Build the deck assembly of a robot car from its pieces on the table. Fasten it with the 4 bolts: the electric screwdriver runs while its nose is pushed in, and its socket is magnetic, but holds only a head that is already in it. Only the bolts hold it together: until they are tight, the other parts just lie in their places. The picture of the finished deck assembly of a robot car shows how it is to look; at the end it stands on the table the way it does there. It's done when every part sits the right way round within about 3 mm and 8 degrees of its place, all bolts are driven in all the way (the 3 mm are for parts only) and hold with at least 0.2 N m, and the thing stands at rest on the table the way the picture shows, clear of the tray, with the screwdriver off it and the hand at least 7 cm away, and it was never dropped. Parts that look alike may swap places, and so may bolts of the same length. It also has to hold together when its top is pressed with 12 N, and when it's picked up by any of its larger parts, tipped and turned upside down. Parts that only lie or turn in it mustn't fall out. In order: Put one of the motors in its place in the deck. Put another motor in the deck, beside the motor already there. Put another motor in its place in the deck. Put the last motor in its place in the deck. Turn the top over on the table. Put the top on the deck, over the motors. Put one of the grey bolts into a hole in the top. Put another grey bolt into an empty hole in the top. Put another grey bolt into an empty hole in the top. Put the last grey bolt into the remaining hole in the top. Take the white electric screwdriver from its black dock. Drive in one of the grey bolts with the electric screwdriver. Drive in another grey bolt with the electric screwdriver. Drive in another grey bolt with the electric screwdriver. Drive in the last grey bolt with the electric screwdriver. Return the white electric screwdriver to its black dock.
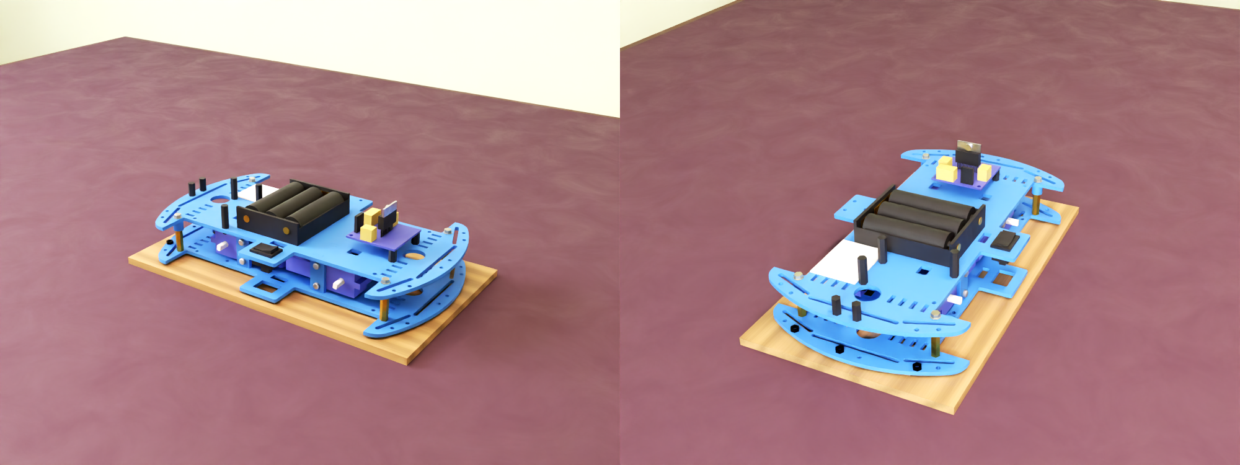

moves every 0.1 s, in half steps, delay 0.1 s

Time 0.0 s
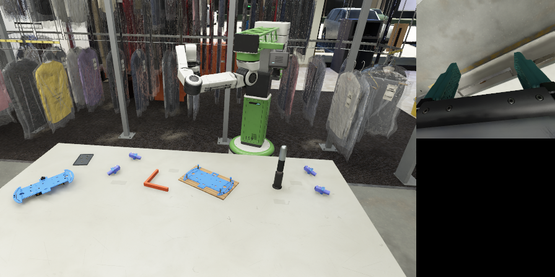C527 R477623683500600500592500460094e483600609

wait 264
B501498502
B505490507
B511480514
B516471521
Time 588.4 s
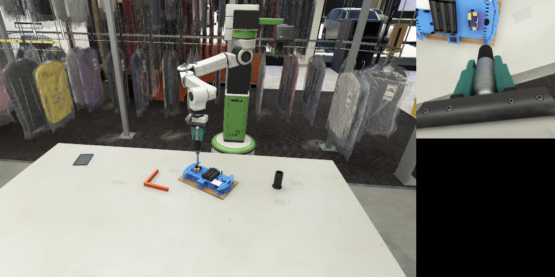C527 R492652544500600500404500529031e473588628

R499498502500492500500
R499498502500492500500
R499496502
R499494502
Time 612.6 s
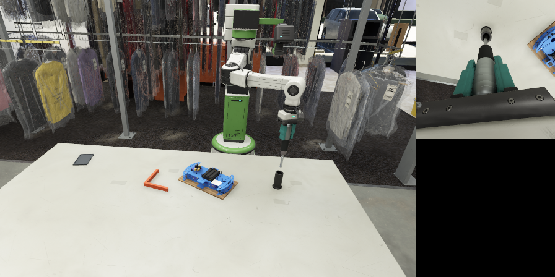C527 R594633511501600500406501467031e533576572

hold
hold
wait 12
R500498500
R500504500
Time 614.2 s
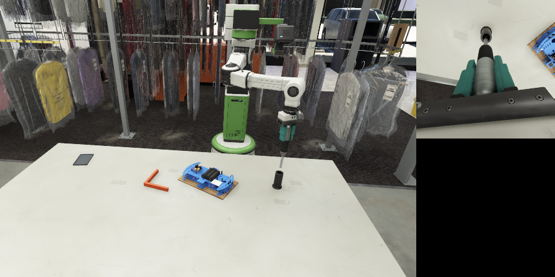C527 R594634511500600500406501467031e533576572

R498514501
R498528499
R498538499
R502550501e506522502
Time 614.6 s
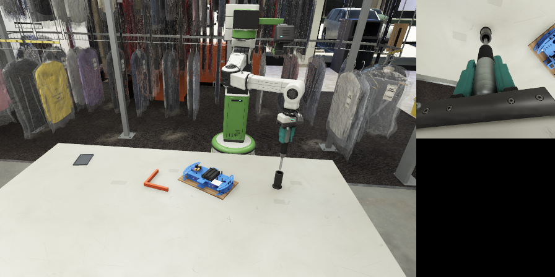C527 R593638510500600500406501467031e533579572

R502556501
R500558500
R498556501
R498546501
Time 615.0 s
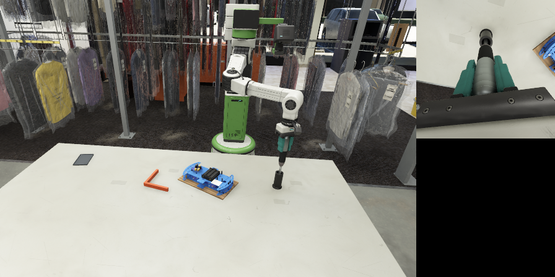C527 R594651510500600500406501467031e535586573

R499536502
R501524502
R501516502
R500512500
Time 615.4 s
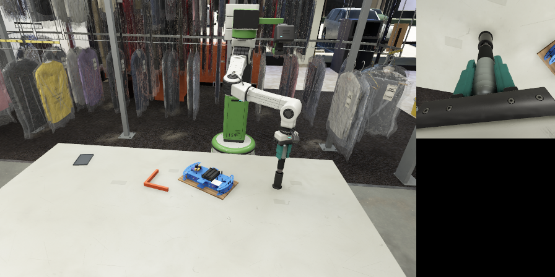C527 R594659510501600500406501467031e536589573

R500510500
R500506500
hold
R500500500
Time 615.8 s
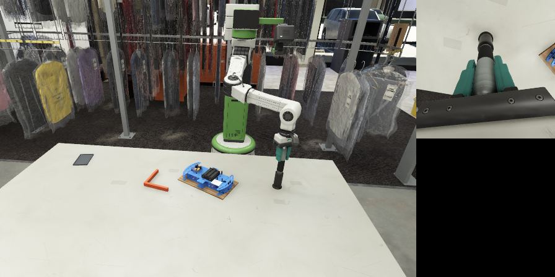C527 R593661510501600500406501467031e536590574

hold
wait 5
R499502502499500502520
hold
hold
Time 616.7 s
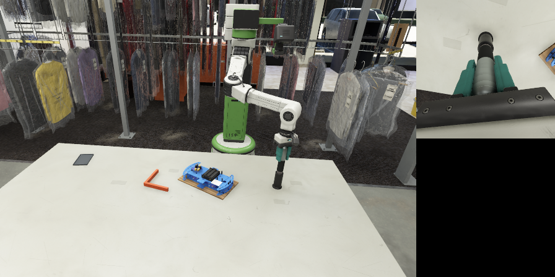C527 R594661510500600500406500467031e536590574

R498502499
hold
hold
hold
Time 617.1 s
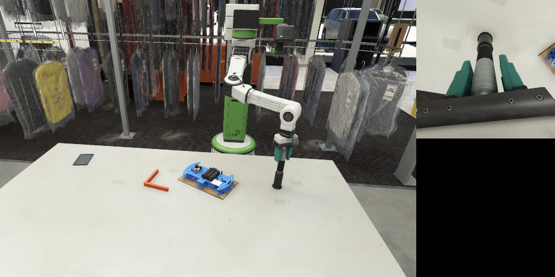C527 R593661510500600500406500467051e536591574

hold
R500496500e497492497
R500492500
R500484500
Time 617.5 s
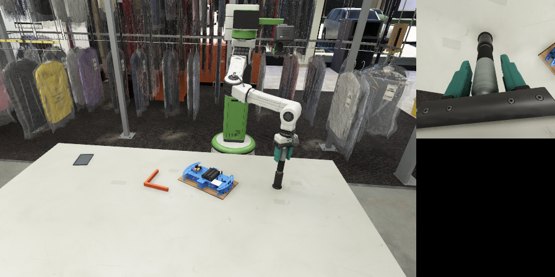C527 R593661510500600500406500467051e536590573

R502472501
R502460501500500500505
R499444502
R499432502
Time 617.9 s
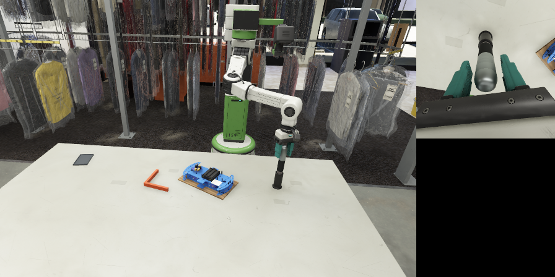C527 R594650510500600500406500467056e535586573

R498422501e489456496
R499422502
R500430500
R502448499
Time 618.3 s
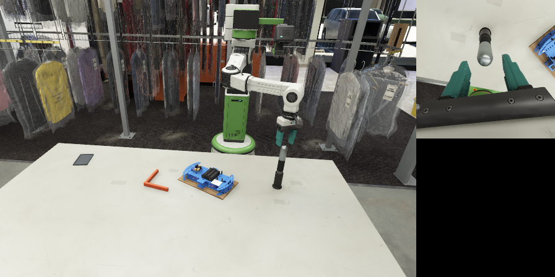C527 R593637511500600500406500467056e533577572

R501462498
R498476499
R500488500
hold
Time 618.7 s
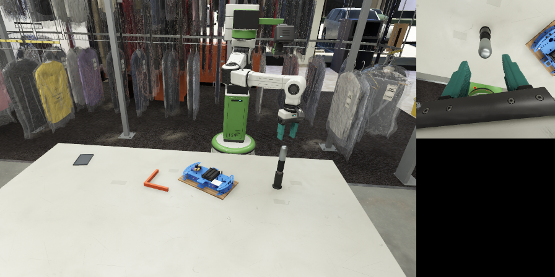C527 R593631510500600500406500467056e533575571

hold
hold
hold
hold
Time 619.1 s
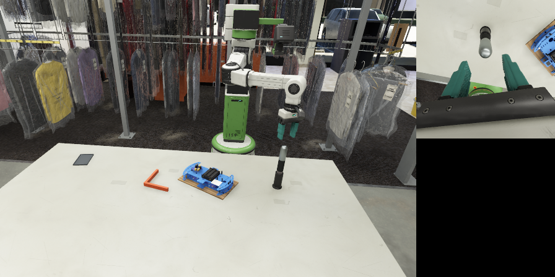C527 R594631510500600500406500467056e533575571

hold
hold
hold
hold
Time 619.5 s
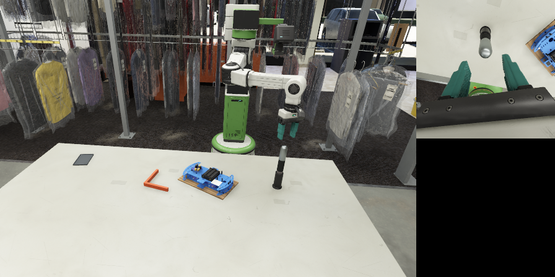C527 R594631510500600500406500467056e533575571

done
